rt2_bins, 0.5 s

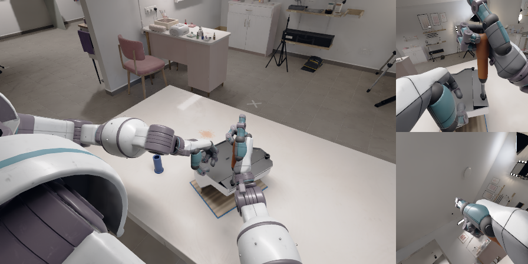R 554 -139 399, 9 96 27, 87 -21 44, 0, tips 84 117 98, 32 51 85, 7 55 85. L 516 -129 230, 8 -38 -92, -100 2 -10, 3, tips 24 -41 133, 26 -75 135, 9 -54 93. Base. Camera 16 -441 884, 63 46 -63, 58 -81 -1

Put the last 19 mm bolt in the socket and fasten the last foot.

0 128 128 127 128 128 128 255 128 128 128 128 128 128 128 128 128 128 128 128 128 128 128 248 128 128 128 128 128 128 128 128 128 128 128 128
